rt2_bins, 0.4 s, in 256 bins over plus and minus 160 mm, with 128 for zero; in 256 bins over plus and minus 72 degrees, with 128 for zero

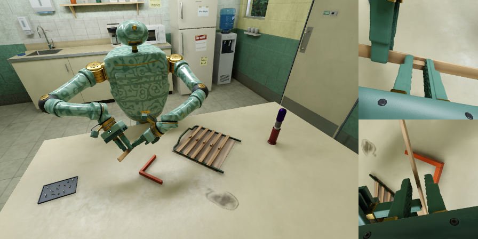R 575 -110 157, 46 45 -77, -20 -79 -58, 20. L 536 -71 146, -20 -79 -58, -87 42 -26, 17. Base. Camera 1198 -11 692, -81 19 -55, 25 97 -3

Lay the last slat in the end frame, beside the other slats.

0 122 121 138 128 128 129 75 128 128 128 128 128 128 228 128 128 128
